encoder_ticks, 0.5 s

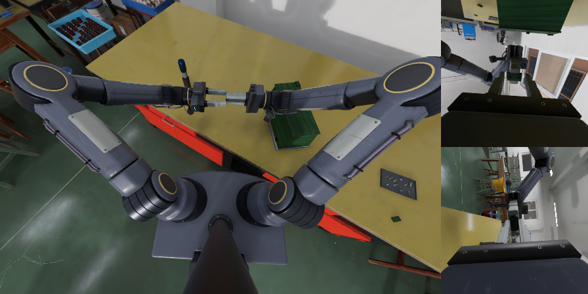R joints 22 40 20 111 68 65 -55, 430 -11 1015, 1 100 1, 0 -1 100, 17. L joints 33 44 36 110 58 57 41, 431 10 1015, 0 -100 -1, 100 0 0, 43. Torso joints 480. Base. Camera 31 3 1470, 39 2 -92, 5 -100 0
2295,2506,2280,3313,2817,2790,1421,17,2421,2551,2458,3303,2711,2693,2518,43,480,0,0,2048

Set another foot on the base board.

2299,2468,2238,3262,2735,2808,1493,0,2467,2522,2437,3289,2673,2764,2540,43,480,0,0,2048
